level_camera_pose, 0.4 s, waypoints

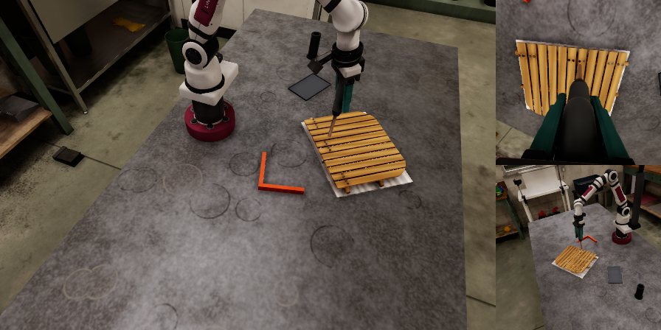R 258 543 634, 19 98 4, -23 1 97, 34. Camera 745, 0 79 61, 100 0 0
R565636408519598504477501597034

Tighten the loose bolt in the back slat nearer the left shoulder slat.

R565636408519598504477501597025
